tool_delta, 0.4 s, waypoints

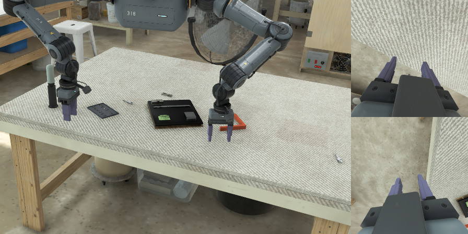R -388 751 1460, -1 100 0, 22 0 98, 44. L 226 806 1430, 2 100 -3, 100 -2 3, 68. Base. Camera 1663, 3 45 89, 100 -6 0

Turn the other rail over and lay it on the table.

R500500500 L504604513486485465507
